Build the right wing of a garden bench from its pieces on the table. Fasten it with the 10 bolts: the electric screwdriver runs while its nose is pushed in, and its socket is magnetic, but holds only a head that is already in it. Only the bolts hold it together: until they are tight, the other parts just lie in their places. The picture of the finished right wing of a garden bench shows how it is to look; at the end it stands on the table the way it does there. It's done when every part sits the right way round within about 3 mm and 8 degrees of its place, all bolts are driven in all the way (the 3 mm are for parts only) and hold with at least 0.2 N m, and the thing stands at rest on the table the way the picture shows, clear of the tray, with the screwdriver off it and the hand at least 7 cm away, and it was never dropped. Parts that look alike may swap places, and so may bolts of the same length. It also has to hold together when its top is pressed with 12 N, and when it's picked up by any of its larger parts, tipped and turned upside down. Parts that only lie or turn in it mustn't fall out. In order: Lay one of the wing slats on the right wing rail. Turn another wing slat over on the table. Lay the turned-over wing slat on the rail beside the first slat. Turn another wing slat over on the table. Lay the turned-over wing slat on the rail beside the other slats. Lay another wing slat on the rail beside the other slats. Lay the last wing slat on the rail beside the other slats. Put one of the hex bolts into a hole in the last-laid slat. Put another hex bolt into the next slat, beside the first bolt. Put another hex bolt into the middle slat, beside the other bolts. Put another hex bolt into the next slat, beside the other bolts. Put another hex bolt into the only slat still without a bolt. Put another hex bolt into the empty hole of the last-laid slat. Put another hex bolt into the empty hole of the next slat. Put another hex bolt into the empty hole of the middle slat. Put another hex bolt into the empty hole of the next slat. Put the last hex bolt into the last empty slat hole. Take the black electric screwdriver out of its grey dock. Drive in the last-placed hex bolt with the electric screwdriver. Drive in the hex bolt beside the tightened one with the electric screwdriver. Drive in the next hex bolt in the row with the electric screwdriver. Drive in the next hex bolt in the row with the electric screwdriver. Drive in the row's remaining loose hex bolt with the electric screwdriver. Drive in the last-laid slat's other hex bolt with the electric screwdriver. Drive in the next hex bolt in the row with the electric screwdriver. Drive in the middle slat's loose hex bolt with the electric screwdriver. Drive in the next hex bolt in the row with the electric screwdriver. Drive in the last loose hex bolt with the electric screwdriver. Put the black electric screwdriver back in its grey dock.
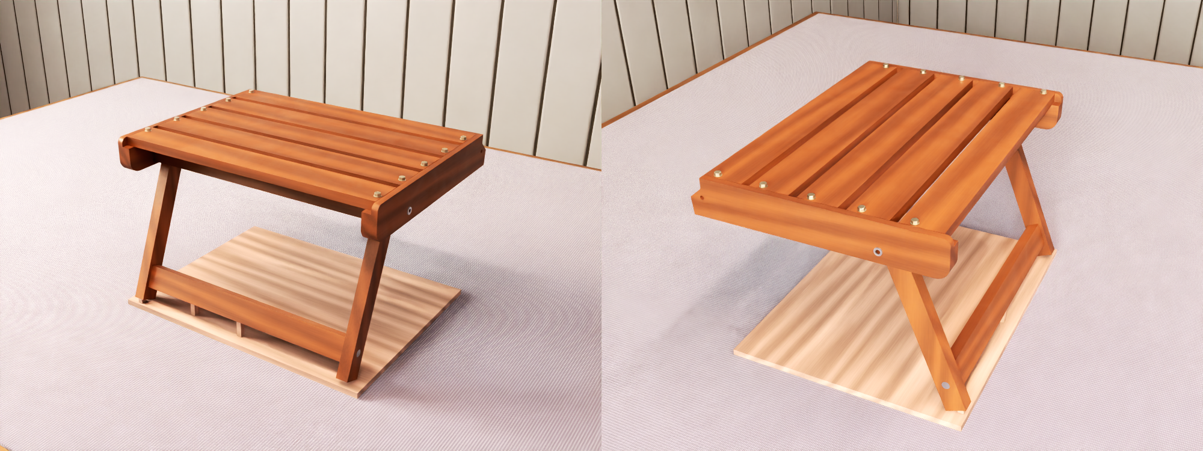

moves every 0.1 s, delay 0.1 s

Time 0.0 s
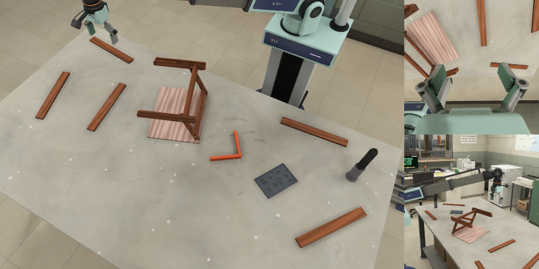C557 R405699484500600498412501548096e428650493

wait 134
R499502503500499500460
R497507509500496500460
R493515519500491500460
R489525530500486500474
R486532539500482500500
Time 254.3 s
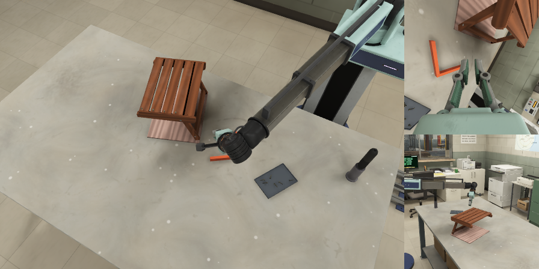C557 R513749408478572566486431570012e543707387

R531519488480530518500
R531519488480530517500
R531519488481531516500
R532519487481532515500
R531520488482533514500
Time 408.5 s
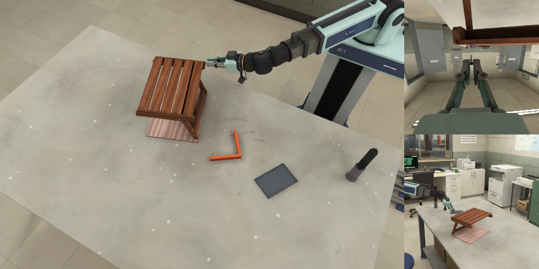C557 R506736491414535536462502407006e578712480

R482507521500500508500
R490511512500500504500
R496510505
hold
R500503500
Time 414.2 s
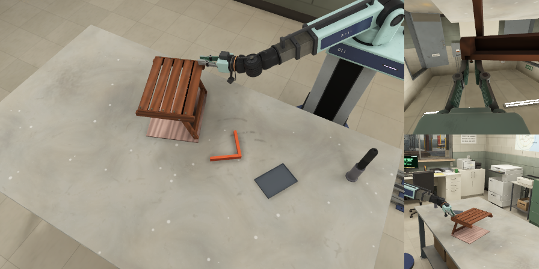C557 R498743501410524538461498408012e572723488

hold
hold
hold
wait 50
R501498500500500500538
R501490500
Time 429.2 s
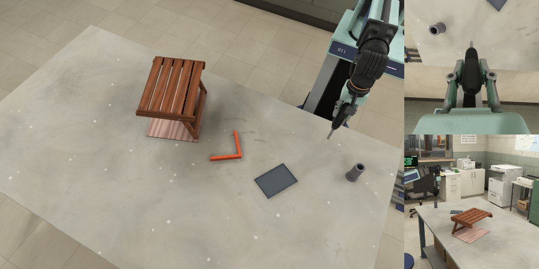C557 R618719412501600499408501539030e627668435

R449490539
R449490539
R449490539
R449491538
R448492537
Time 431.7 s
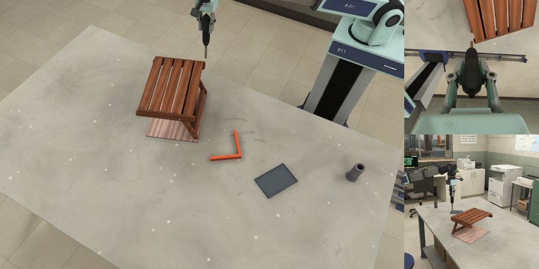C557 R499697499500600499408500540030e524648503

R494508504
hold
hold
hold
hold
hold
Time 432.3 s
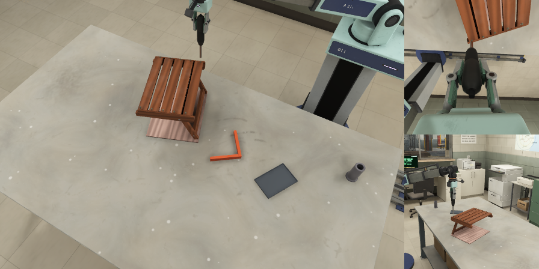C557 R496700502500600500408500540030e520650505

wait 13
R500500500
R500504501
R499507501
R499506501
R500504500
R500502500
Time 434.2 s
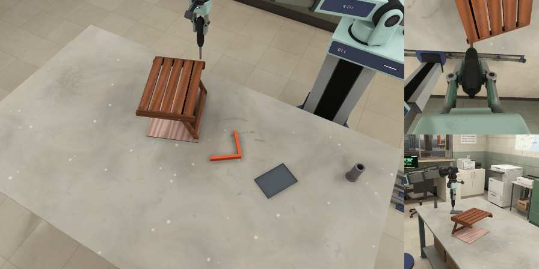C557 R495702502500600500408500540030e520652505

R500502500
R500502500
R500502500
R500502500
R500502500
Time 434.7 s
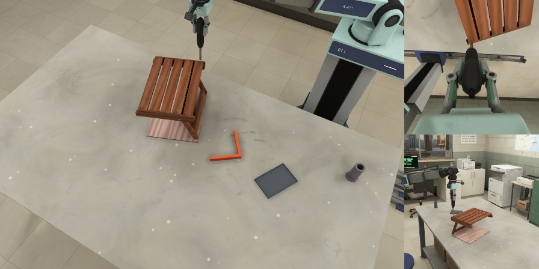C557 R495704502500600500408500540030e520653505

R500502500
R501502500
R501502500
R500502500
R500502500
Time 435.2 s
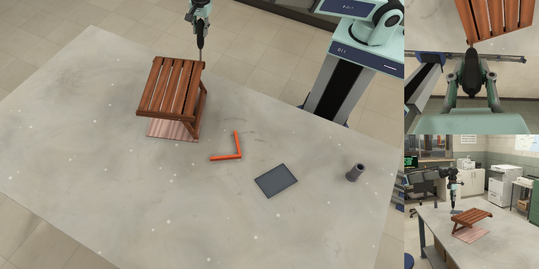C557 R495705502500600500408500540030e520654505

R500502500
R500502500
R500502500
R500503500
hold
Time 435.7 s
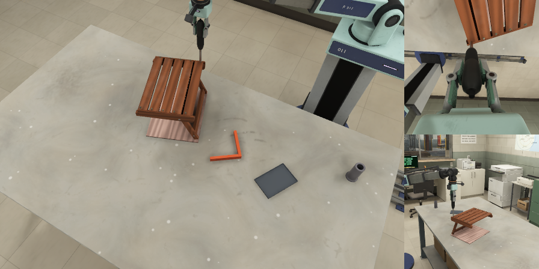C557 R495706502500600500408500540030e520655505

hold
hold
hold
hold
hold
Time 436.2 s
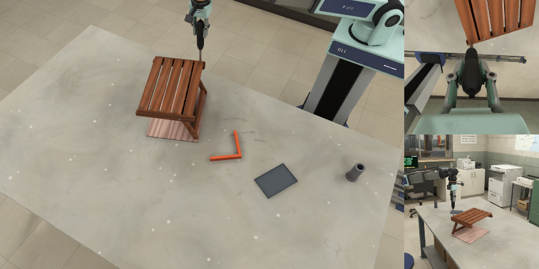C557 R495706502500600500408500540030e520655505

hold
hold
hold
R501503500
R501504500
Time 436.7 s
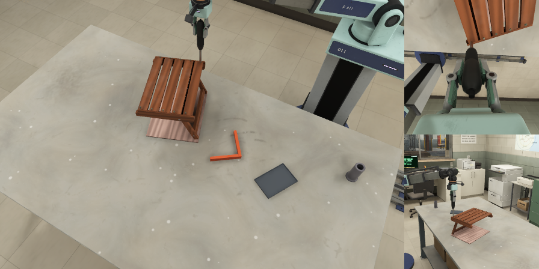C557 R495706502500600500408500540030e520655505

hold
hold
R501504500
hold
R500503500
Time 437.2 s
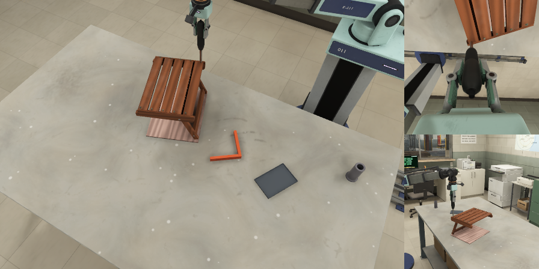C557 R496707502500600500408500540030e520656505

R500504500
hold
hold
hold
R500504500
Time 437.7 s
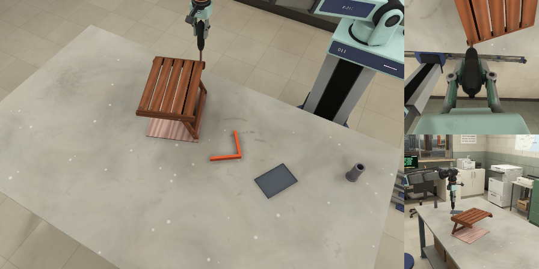C557 R496707502499600500408500540030e521656505

hold
R500504500
R499504500
hold
R500504500
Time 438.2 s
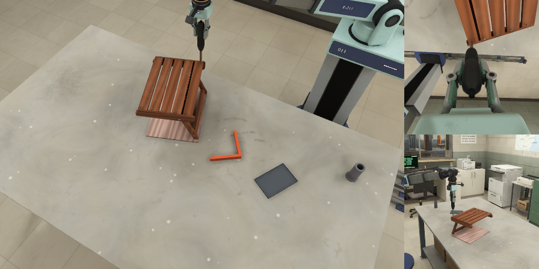C557 R496707502500600500408500540030e521656505

R500504500
R500505500
hold
hold
hold
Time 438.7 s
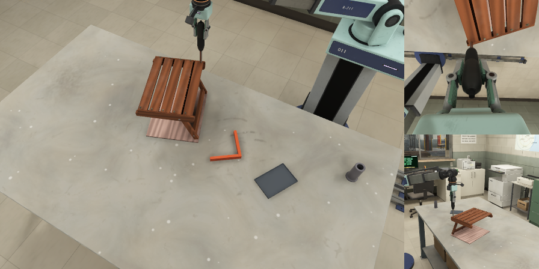C557 R496708502499600500408500540030e521657505

hold
hold
R500505500
hold
hold
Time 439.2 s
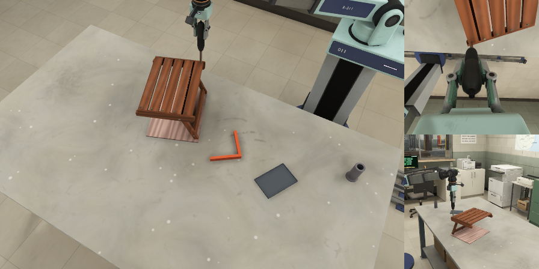C557 R496708502499600500408500540030e521657505

hold
hold
hold
hold
R499505500
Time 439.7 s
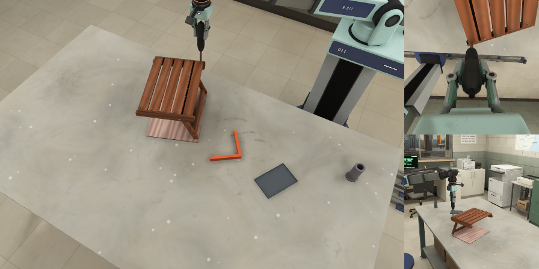C557 R496708502499600500408500540030e521657505

hold
hold
hold
hold
hold
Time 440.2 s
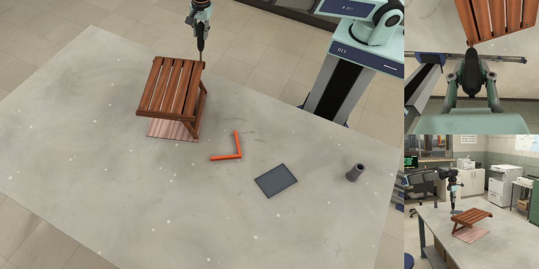C557 R496708502500600500408500540030e520657505

hold
R500505500
hold
hold
hold
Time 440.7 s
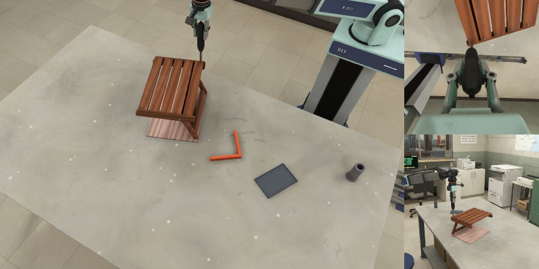C557 R496708502499600500408500540030e521657505

hold
hold
hold
R500505500
hold
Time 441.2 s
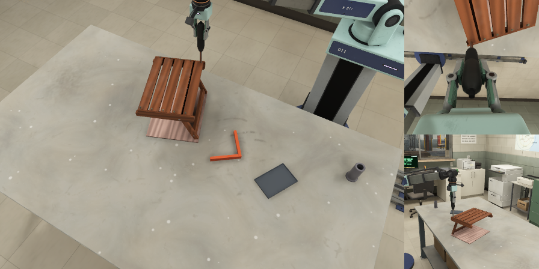C557 R496708502500600500408500540030e521657505

hold
hold
hold
hold
hold
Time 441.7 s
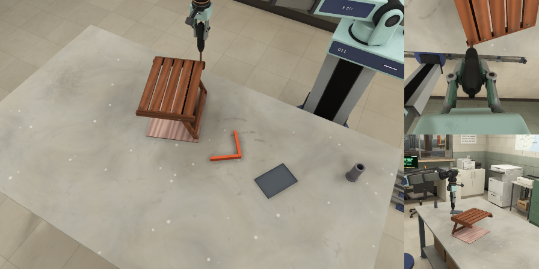C557 R496709502499600500408500540030e521658505

R500505500
hold
hold
hold
R499505500
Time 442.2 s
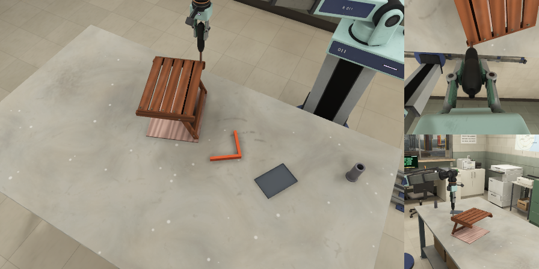C557 R496709502499600500408500540030e521658505

hold
hold
hold
hold
hold
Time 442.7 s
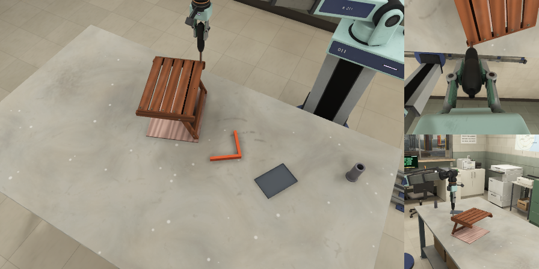C557 R496709502500600500408500540030e520658505

hold
hold
hold
hold
hold
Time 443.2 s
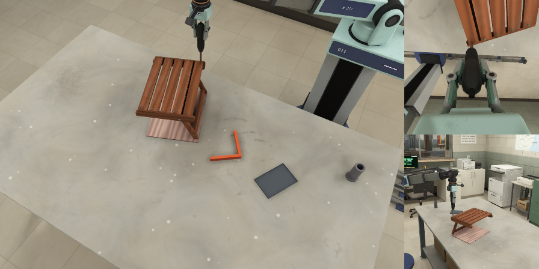C557 R496709502500600500408500540030e520658505

hold
hold
hold
hold
hold
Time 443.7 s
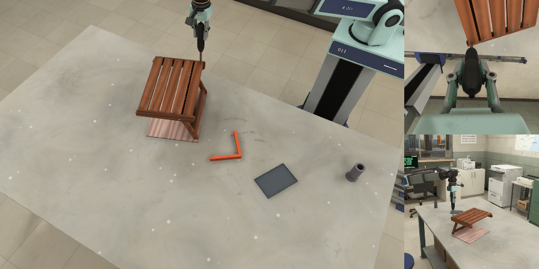C557 R496709502500600500408500540030e520658505

hold
hold
hold
hold
hold
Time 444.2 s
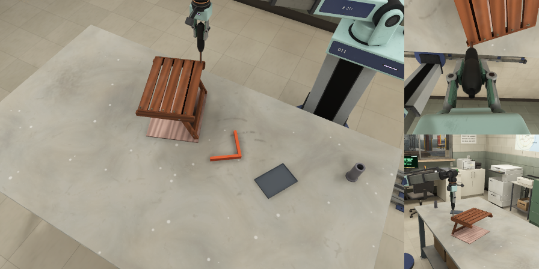C557 R496709502500600500408500540030e520658505

hold
R500498500
R500483500
R496474500
R489474501
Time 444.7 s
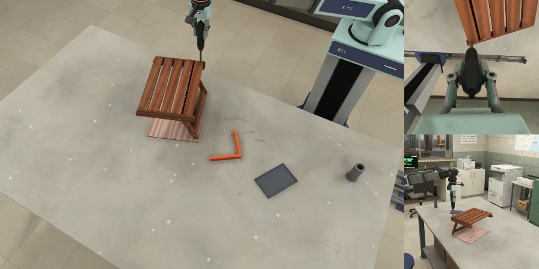C557 R495706502500600500408500540030e521656505

R482482503
R474492504501500500500
R474497503
R480499502
R488500501500500500500
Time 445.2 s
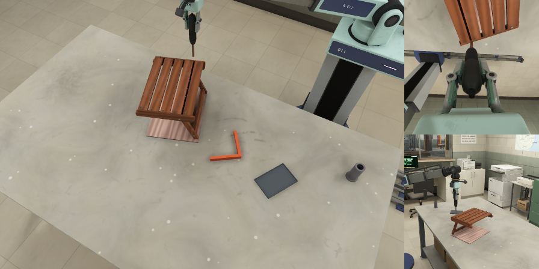C557 R486700503500600501408500540030e512650505

R495500501
hold
hold
hold
hold
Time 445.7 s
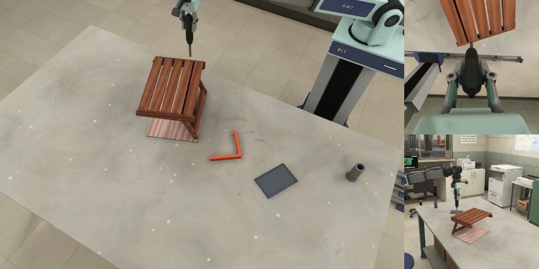C557 R484700504500600500408500540030e509650506

hold
hold
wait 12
R500501500
R500504500
R500507501
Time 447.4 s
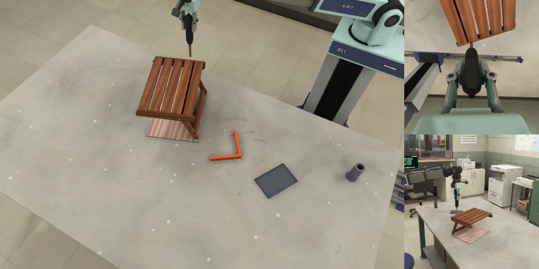C557 R484701504500600500408500540030e509650506

R500506501
R500504500
hold
R500501500
R500502500
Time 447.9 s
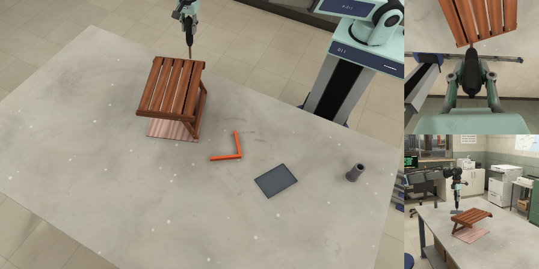C557 R484703504500600500408500540030e509652506

R500503500
R500502500
R500502500
hold
R501502500
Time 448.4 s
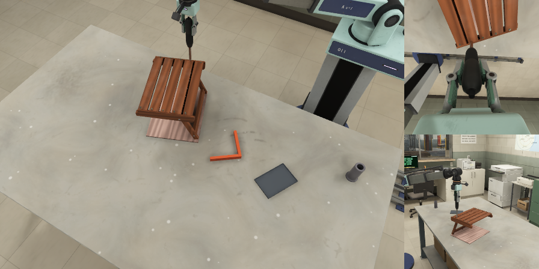C557 R484705504500600500408500540030e509653506

R501502500
R500502500
R500502500
R500502500
R500502500
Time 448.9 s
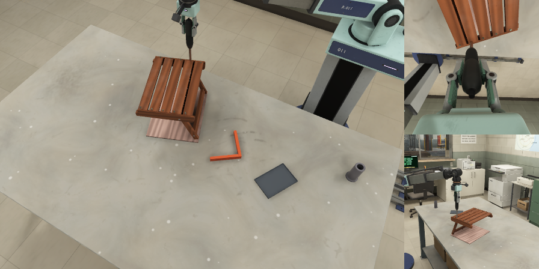C557 R484706504500600500408500540030e509655506

R500503500
R500504500
hold
hold
hold
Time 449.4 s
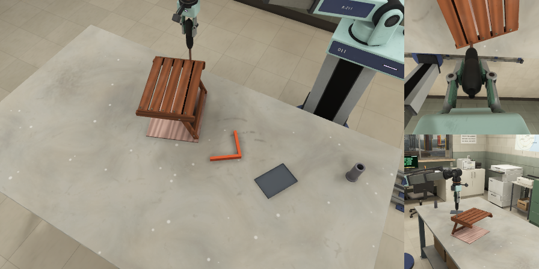C557 R484706504500600500408499540030e509655506

hold
hold
hold
hold
hold
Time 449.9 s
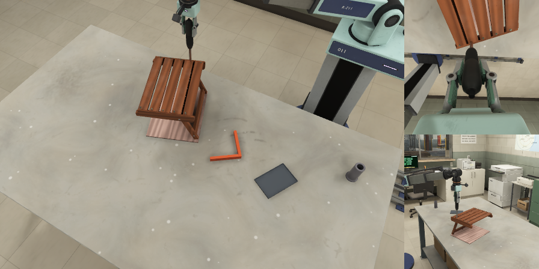C557 R484706504500600500408499540030e509655506

hold
R500503500
R501504500
hold
R501504499
R500504500
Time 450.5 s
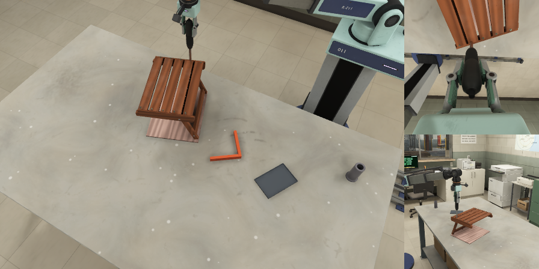C557 R485706504500600500408499540030e510655506

hold
R500504500
hold
R500504500
R499504500
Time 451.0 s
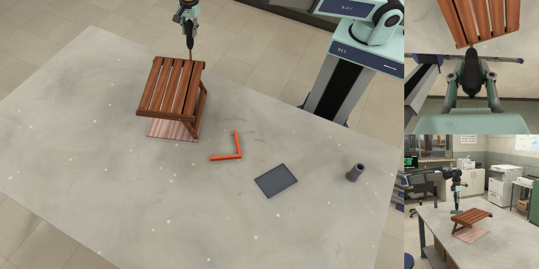C557 R485707504500600500408499540030e510656506

R499505500
hold
hold
R500504500
hold
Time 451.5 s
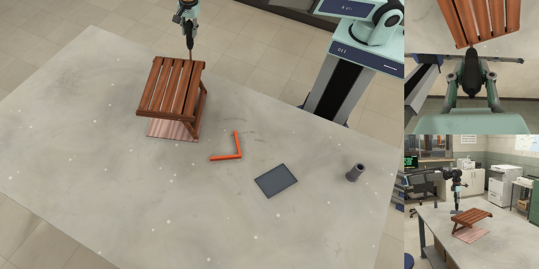C557 R485707504500600500408500540030e509656506

R500505500
hold
hold
hold
hold
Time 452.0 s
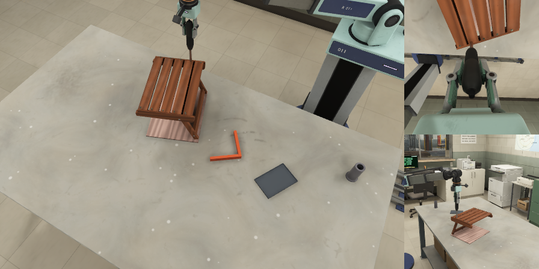C557 R485707504500600500408500540030e509656506

hold
hold
hold
hold
hold
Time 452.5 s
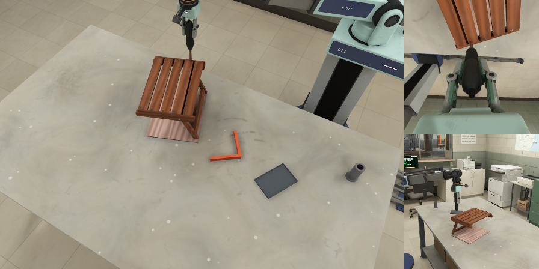C557 R485708504500600500408500540030e509656506

hold
hold
R500504500
R500505500
hold
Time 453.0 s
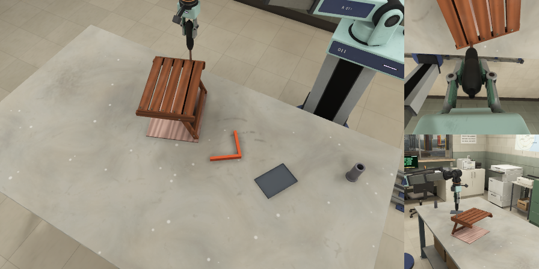C557 R485708504500600500408500540030e509656506

hold
hold
R500505500
hold
hold
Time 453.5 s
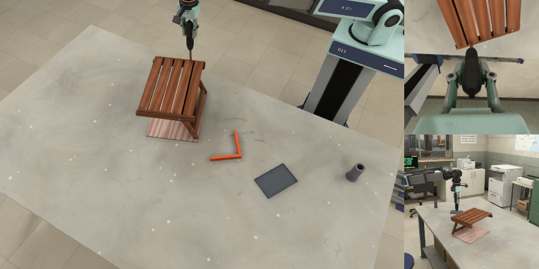C557 R485708504500600500408499540030e510657506

hold
hold
R499505500
hold
hold
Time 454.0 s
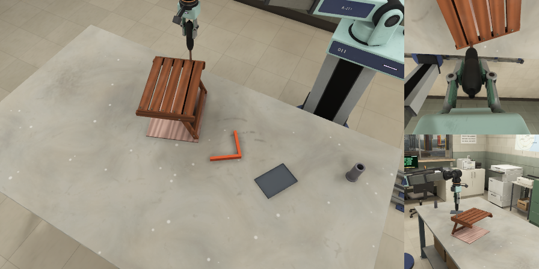C557 R485708504500600500408499540030e510657506

R500505500
hold
hold
hold
R500505500
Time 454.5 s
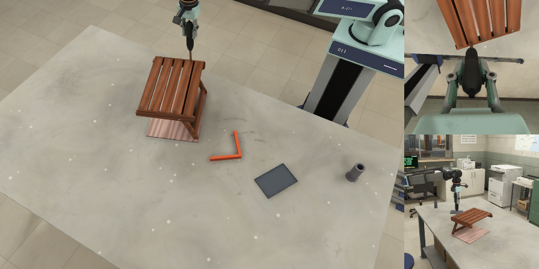C557 R485708504500600500408500540030e509657506

hold
hold
R499505500
hold
hold
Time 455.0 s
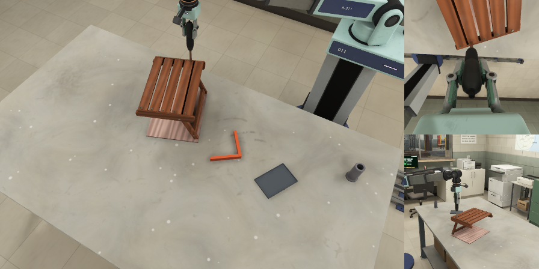C557 R485708504500600500408499540030e509657506

R500505500
hold
R500505500
hold
hold
